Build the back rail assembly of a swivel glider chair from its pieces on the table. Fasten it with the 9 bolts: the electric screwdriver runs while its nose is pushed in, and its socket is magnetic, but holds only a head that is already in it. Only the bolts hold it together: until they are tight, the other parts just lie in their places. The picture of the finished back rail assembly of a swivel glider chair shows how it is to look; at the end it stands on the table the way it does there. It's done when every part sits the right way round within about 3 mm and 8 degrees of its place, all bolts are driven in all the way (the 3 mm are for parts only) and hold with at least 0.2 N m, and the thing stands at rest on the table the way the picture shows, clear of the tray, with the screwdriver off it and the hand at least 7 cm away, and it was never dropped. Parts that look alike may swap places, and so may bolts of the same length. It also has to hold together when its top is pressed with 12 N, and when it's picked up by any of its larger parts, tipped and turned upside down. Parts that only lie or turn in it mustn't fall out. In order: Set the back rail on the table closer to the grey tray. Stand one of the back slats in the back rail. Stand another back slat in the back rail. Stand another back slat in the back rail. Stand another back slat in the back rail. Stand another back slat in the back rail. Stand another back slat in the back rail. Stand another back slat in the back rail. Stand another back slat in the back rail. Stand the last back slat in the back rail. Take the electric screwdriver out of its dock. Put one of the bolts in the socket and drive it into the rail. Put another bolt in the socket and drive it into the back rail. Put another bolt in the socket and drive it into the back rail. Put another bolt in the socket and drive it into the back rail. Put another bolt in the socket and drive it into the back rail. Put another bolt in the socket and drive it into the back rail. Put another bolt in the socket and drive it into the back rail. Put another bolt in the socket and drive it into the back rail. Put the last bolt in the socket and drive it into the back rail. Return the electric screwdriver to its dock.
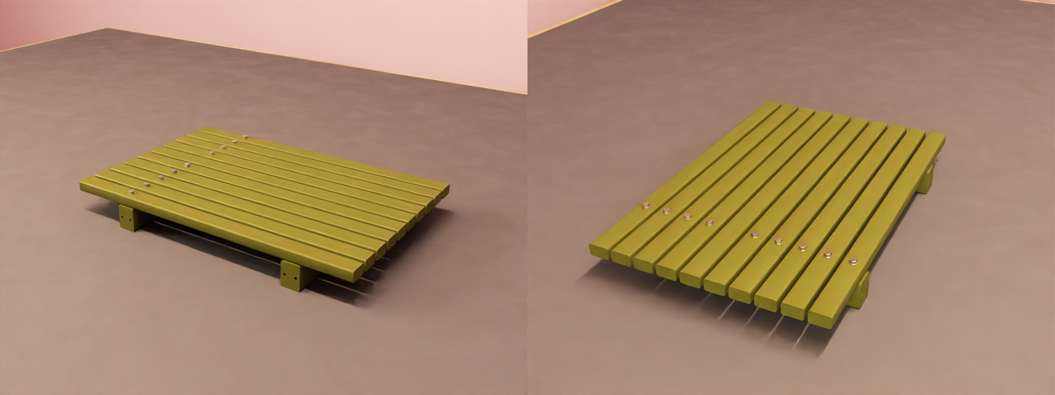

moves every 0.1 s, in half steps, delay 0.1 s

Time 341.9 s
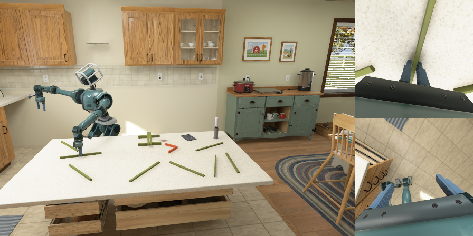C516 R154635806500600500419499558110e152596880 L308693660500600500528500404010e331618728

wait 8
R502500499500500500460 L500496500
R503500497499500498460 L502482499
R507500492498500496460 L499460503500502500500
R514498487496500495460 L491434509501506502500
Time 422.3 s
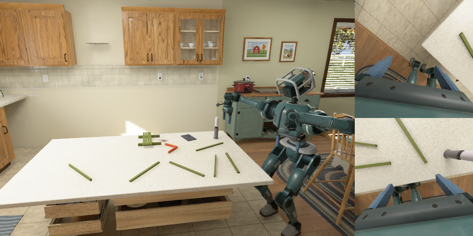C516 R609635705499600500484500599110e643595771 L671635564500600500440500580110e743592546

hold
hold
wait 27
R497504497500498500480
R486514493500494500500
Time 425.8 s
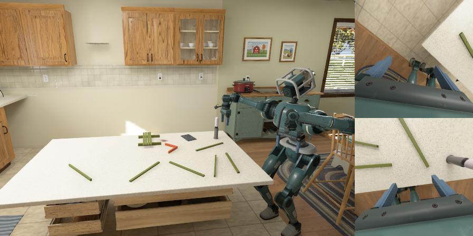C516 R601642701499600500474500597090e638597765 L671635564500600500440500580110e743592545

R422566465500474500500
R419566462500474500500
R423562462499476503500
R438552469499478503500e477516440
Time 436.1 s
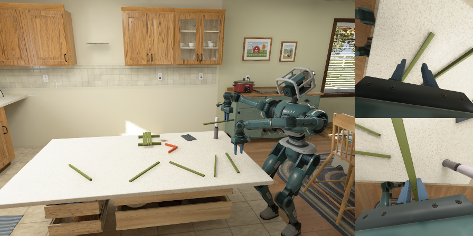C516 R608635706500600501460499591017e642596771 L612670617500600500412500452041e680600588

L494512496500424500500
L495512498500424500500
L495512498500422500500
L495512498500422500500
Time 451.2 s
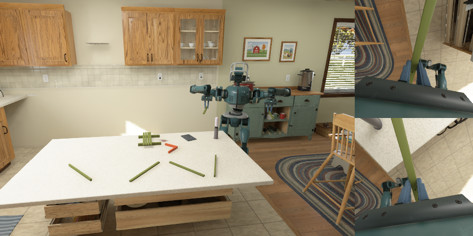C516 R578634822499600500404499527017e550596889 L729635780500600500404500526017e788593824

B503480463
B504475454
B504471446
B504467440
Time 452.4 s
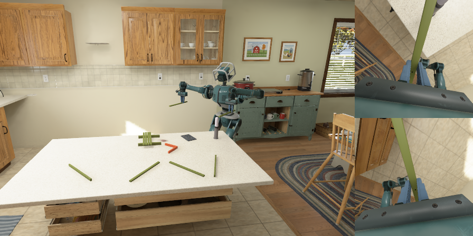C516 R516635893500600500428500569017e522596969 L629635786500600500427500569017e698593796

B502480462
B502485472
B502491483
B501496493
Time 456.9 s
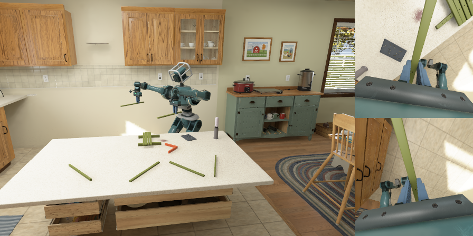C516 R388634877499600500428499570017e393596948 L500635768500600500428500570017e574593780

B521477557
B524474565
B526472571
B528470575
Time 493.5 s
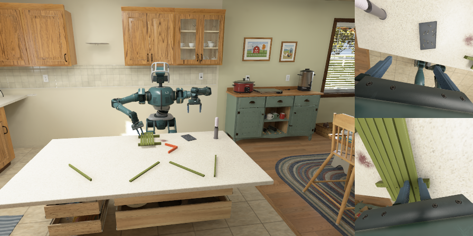C516 R417686754534594505407534487023e347617803 L545635778500600500401500486110e584593840

R492478497
R486452498
R480428500499500503500
R472412506500500509500e484458514
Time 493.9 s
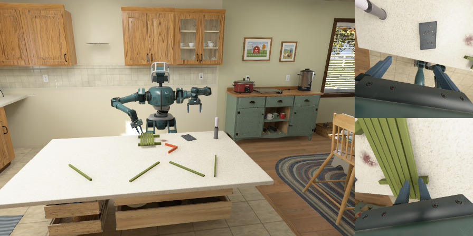C516 R414676754533594505407534487023e344614805 L545635778500600500401500486110e584593840

R464408512499500516540
R455408516497500521540
R449410519496500524540
R443412520497500523540
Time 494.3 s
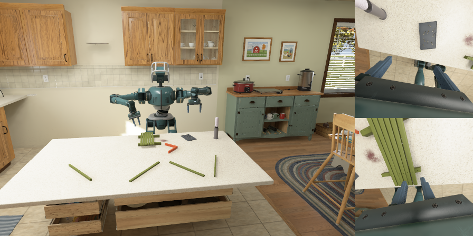C516 R406657757520598502403520486043e341605809 L545635778500600500401500486110e584592840

R441412520498500525540
R445420519497500523540
R454432515498500519540
R465450510500500513540e498476510
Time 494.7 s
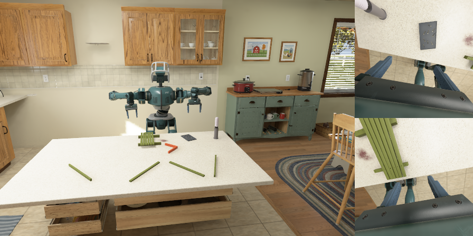C516 R393638761504600500401503486084e339599812 L545635778500600500401500486110e584592840

R477466504500500509500
R487480501501500506500
hold
hold
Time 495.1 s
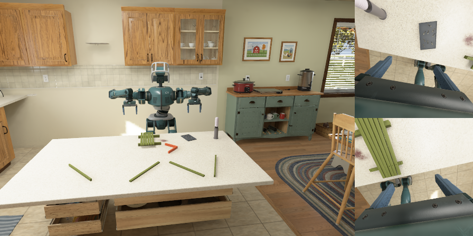C516 R391635761500600500401500486110e339597813 L545635778500600500401500486110e584593840

hold
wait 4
B499502497
B495505489
B491510479
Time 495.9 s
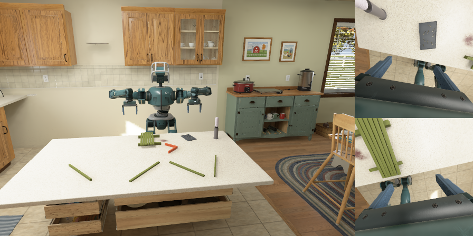C516 R391635762500600500401500487110e339597815 L545635778500600500401500487110e585593840

B486516468
B482521459
B479525450
B476529442
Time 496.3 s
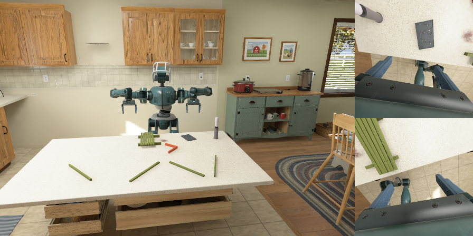C516 R386635776500600500400500497110e340597837 L541635776500600501400500497110e587593833

B474532435
B471535430
B470538426
B469539423
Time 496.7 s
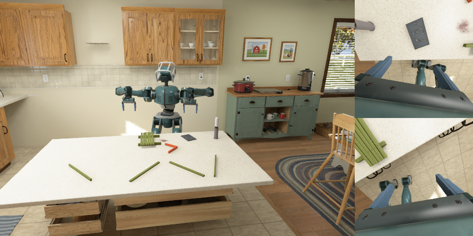C516 R381635804500600500401500517110e348597874 L533635774500600500401500517110e589593820

B468541420
B468541420
B468540421
B469538423
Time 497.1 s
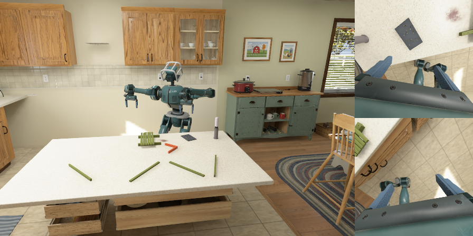C516 R383635839500600500408500539110e367597914 L523635774500600500408500539110e589593805

B470537426
B472534432
B475531438
B478528445
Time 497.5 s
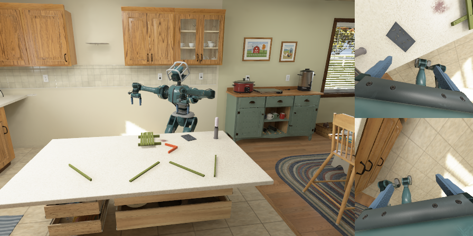C516 R391635868500600500418500558110e391597945 L515635775501600500418500558110e585593793

B481524453
B484519462
B488513472
B492508482
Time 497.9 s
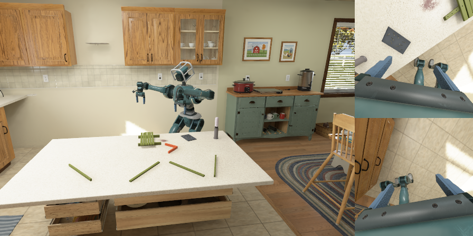C516 R399635885500600500427500568110e407597960 L510635777500600500427500568110e582593786

B496504492
B497503498
B493505499
B487509497
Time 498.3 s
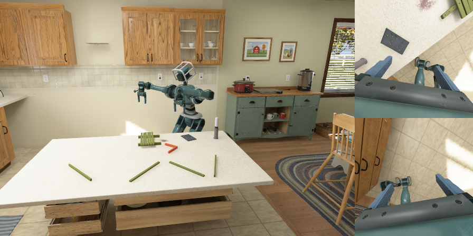C516 R401635888500600500428500570110e411597962 L509635777501600500428500570110e583593785

B481514495
B476519494
B471522493
B466526491
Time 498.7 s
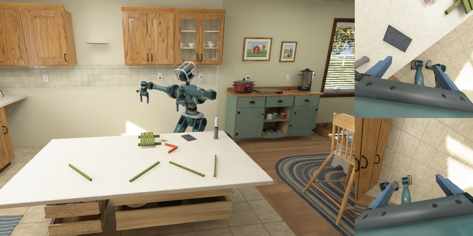C516 R411635892500600500429500571110e424597965 L518635779501600500429500571110e593593785

B462529490
B459532489
B455534489
B453536488
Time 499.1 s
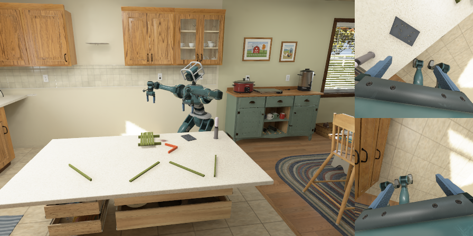C516 R431635898500600500431500573110e447597971 L535635782501600500431500573110e611593786

B451538488
B450539487
B449539487
B449539487
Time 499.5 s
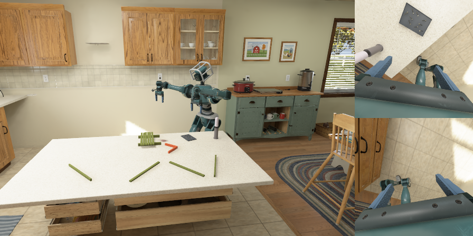C516 R458635904500600500434500575110e476597977 L556635785501600500434500575110e633593786

B449539487
B450538487
B452537488
R500500500 B454535489
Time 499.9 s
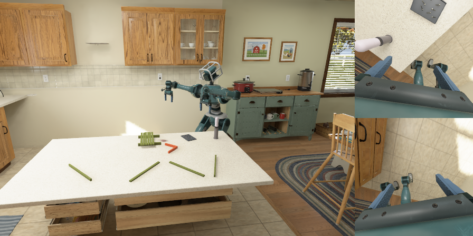C516 R485635910500600500437500578110e506597982 L579635787500600500437500578110e655593785

B457533489
B461530490
B465528491
B469524492
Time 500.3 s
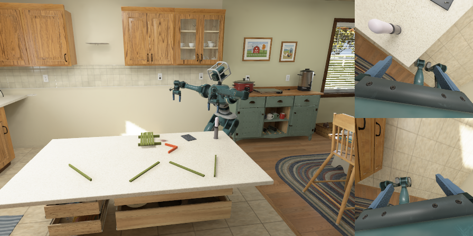C516 R507635914500600500440500580110e529597985 L597635788500600500439500580110e673593784

B473520493
B478516494
B484512496
B490508498
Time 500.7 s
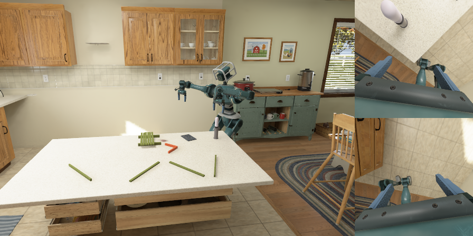C516 R521635916500600500441500581110e543597986 L609635788500600500441500581110e683593783

B495504499
B498502498
B498502496
B497505493
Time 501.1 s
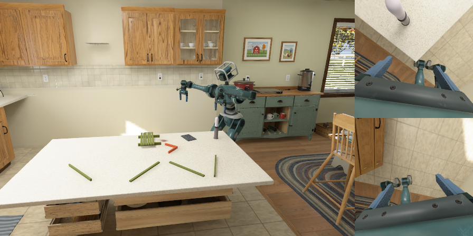C516 R523635916500600500442500581110e545597987 L610635788500600500442500581110e684593782

B494508489
B492511485
B490514482
B489516479
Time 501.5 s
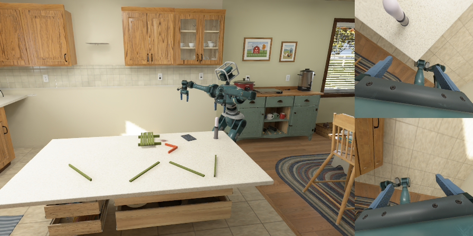C516 R528635920500600500444500583110e553597989 L610635788501600500444500583110e683593779

B488518475
B486520472
B485523469
B483525467
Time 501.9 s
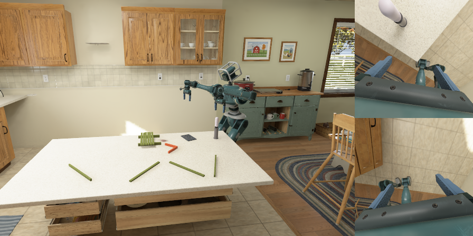C516 R537635926500600500451500587110e569597993 L610635788501600500451500587110e682593774

B482527464
B481529461
B480531458
B479533456
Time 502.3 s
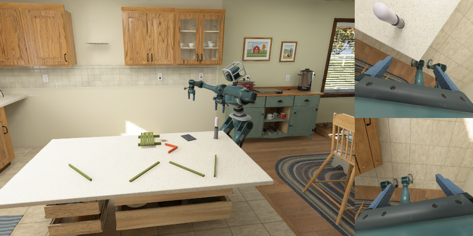C516 R553635933500600500461500592110e592597997 L609635789501600500461500592110e679593766

B478534454
B477536452
B476537450
B475538449
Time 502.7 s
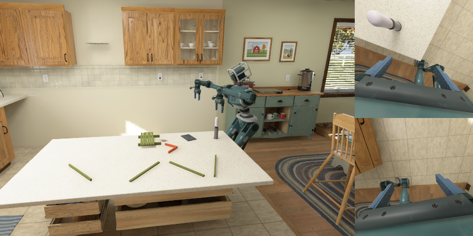C516 R572635939500600500474500597110e621597997 L609635789501600500474500597110e675593756

B474539447
B474540446
B474542445
B473542444
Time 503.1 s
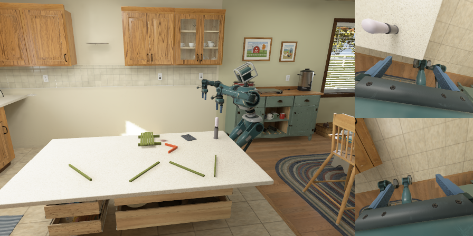C516 R596635944500600500489500599110e653597993 L608635790501600500489500599110e668593747

B473542444
B473542444
B473543443
B473543443
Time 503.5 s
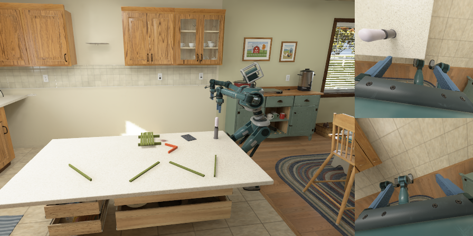C516 R621635944500600500506500600110e686597984 L607635790500600500506500600110e659593738

B473543443
B473542443
B473541444
B473541445
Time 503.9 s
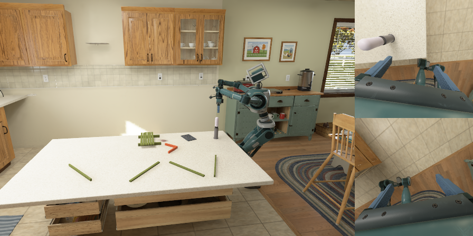C516 R646635940500600500523500597110e717597968 L607635791500600500523500597110e649593731

B474540447
B475539448
B476537450
B477536451
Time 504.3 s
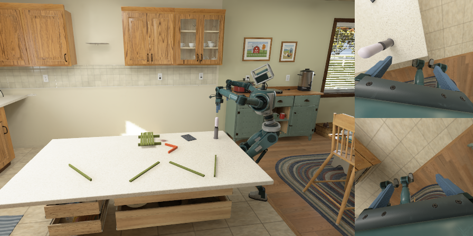C516 R669635933500600500538500593110e743597950 L607635791500600500538500593110e640593726

B477535453
B478534456
B479532458
B481529460
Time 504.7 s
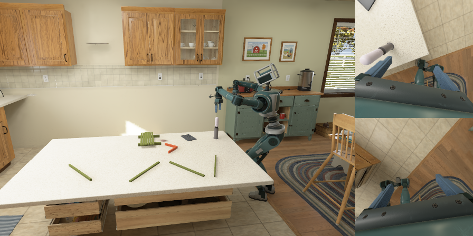C516 R688635924500600500550500587110e762597931 L606635792500600500550500587110e630593722

B482527462
B483526465
B484524468
B485522471
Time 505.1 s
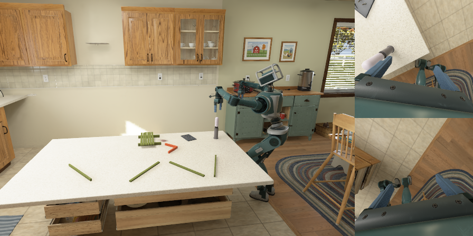C516 R701635915500600500559500581110e776597914 L606635793500600499559500581110e623593721

B487519474
B489516477
B490514481
B492512484
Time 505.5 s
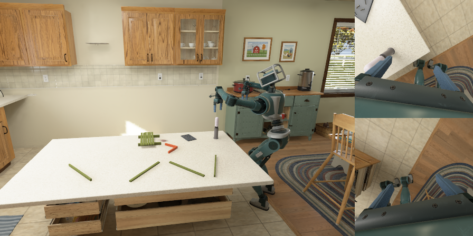C516 R711635907500600500565500576110e784597902 L606635793500600499565500576110e618593720

B493509487
B495507491
B497504495
hold
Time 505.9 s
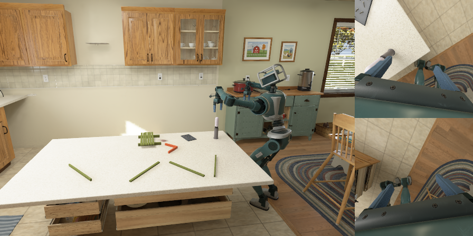C516 R714635904500600500568500574110e787597897 L606635793500600500568500574110e615593720

B498501499
B495504500
B491507500
B487510501
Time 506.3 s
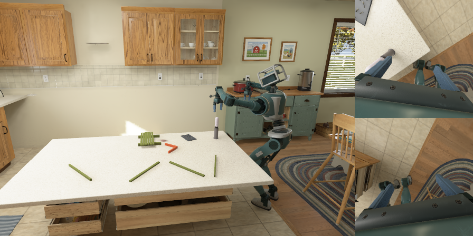C516 R714635903500600500568500574110e788597895 L606635792500600499568500574110e616593718

B483513501
B479516501
B475518501
B472520502
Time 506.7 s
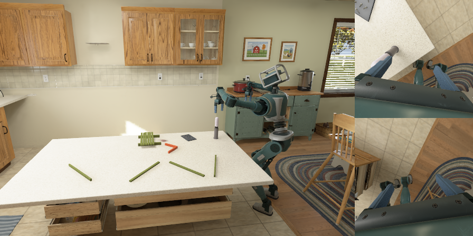C516 R715635893500600500567500574110e789597884 L608635782500600499567500574110e618593707

B469523502
B466525502
B463527502
B460529502
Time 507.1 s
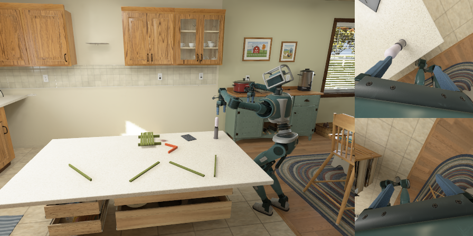C516 R717635876500600500567500574110e791597867 L610635764500600499567500574110e621593689

B457531502
B455533503
B453535503
B451537503
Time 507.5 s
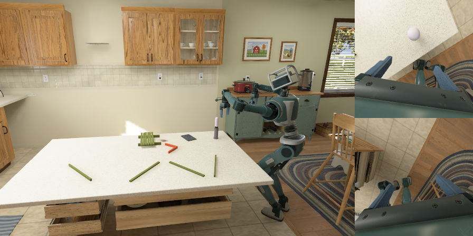C516 R721635853500600500566500575110e794597845 L614635741500600500566500575110e625593664

B449538503
B447538503
B446539503
B446539503
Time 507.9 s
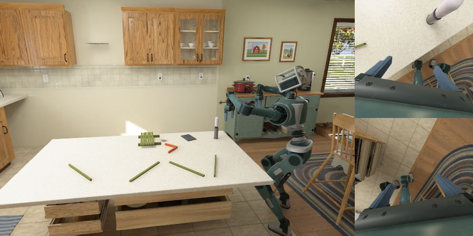C516 R725635823500600500566500575110e798597818 L620635709500600500566500575110e631593636

B445540503
B445541503
B445541503
B445541503
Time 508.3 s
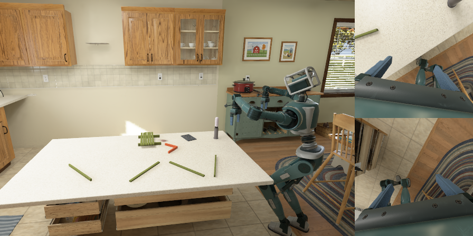C516 R729635794500600500565500576110e802597790 L625635679500600500565500576110e637593607

B445540503
B446540503
B447539503
B448538503
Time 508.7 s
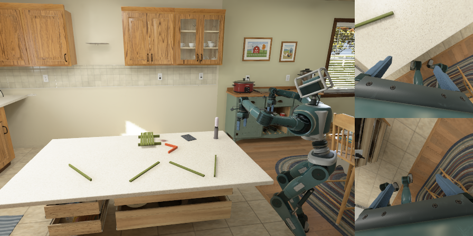C516 R733635769500600500564500576110e807597762 L630635654500600500564500576110e643593577

B449537503
B451535503
B453534503
B456533502
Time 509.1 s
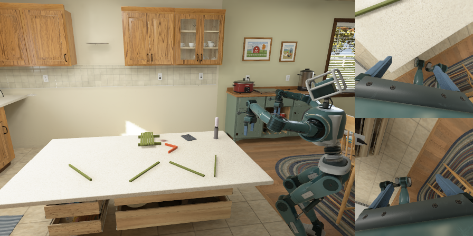C516 R737635743500600500564500577110e811597737 L635635626500600500564500577110e649593551

B458531502
B461529502
B464526502
B467524502
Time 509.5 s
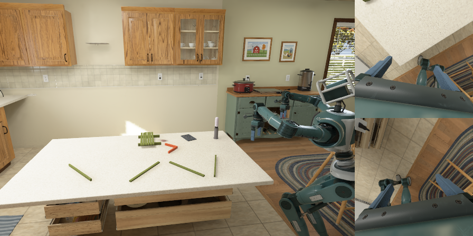C516 R742635719500600500563500577110e815597717 L640635602500600500563500577110e654593530

B470522502
B473520502
B477517501
B481514501
